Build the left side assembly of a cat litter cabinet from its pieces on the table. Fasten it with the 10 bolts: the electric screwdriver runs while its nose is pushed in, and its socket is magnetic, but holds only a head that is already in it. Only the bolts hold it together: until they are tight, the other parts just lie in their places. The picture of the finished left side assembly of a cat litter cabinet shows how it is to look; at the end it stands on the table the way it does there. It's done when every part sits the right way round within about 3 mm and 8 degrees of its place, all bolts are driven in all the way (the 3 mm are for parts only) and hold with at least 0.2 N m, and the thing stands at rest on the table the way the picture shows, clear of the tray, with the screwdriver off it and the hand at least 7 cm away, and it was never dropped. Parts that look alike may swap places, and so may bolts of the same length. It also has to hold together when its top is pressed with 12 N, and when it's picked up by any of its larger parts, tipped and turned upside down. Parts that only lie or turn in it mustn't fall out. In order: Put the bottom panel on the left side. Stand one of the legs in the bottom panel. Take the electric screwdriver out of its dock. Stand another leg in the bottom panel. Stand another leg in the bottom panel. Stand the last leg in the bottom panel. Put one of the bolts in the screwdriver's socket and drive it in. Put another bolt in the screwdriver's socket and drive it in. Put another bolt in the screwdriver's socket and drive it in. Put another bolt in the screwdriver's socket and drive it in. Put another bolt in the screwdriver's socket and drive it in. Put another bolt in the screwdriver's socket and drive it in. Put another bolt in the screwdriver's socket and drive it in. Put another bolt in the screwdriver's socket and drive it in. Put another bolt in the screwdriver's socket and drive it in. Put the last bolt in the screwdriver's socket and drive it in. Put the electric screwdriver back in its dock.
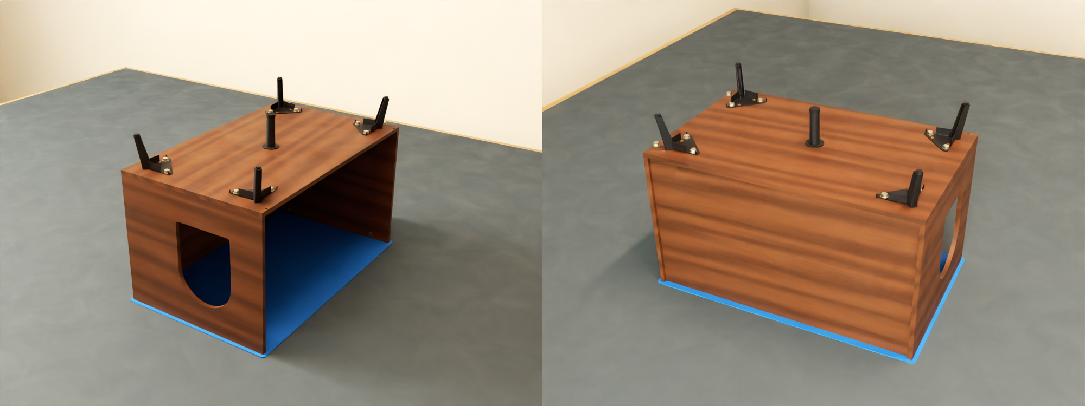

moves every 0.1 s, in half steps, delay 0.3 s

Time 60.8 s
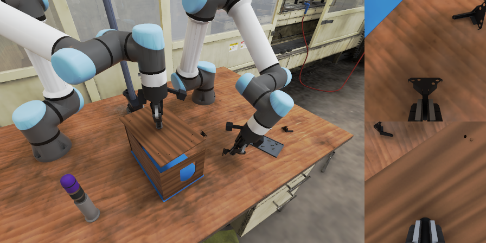C540 R477606375500600500510500401009 L550648382465593511529500596005

R500514500
hold
hold
hold
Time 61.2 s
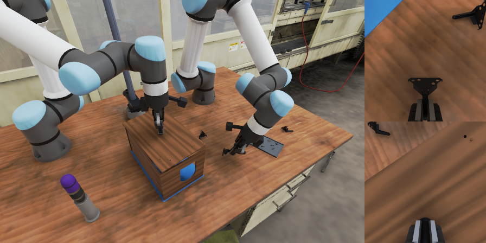C540 R478611376500600500510500400009 L550648382465593511529500596005

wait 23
R500500500
R500504500500504500500
R500506500500506500500
R501506498500506500500
R501504498
R500506500500502500500
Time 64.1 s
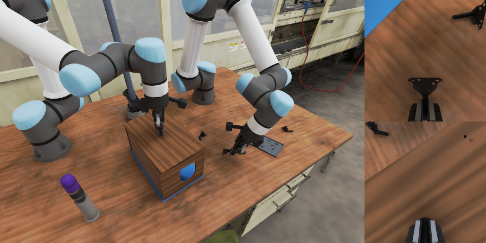C540 R478612375500600500507500400009 L550648382465593511529500596005

R499506502
hold
hold
hold
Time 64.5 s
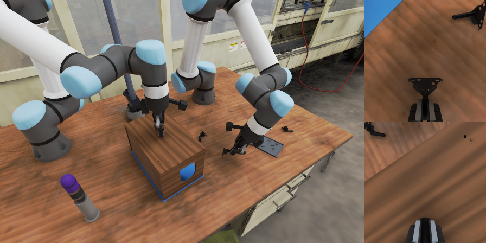C540 R478613375501600500505500400009 L550648382465593511529500596005

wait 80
R500504500500500500521
hold
hold
hold
R500496500 L500496500
R500482500 L498484499503498502500
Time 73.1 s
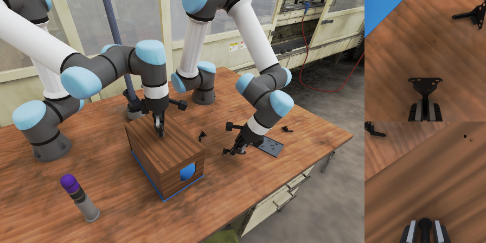C540 R478613375501600500505500400030 L550648382465593511529500596005

R500466500 L495472497507494504500
R499454502 L490464497514488508500
R495446497500498500522 L489460496518482513500
R479450481500490500500 L486460492522478513500
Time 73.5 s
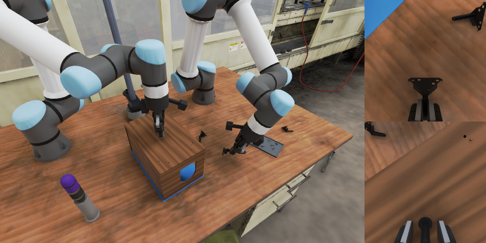C540 R478611375501600500505500400030 L550646381464592512527499596005

R461458459500480500500 L484462491525476512500
R445466443502472501500 L484464491527476513500
R434474431501466503500 L484464491529476514500
R428480428499462502500 L484466491529476514500
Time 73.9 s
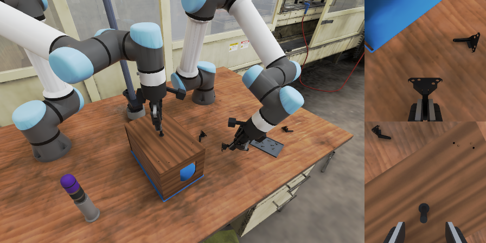C540 R474600372501600500511500401052 L547637380455587518514487598005

R426484429499462502500 L484470491530476513500
R426486429499462502500 L484472491531478511500
R427488430499462502500 L483474493531478511500
R427492427499462502500 L483474493529478510500
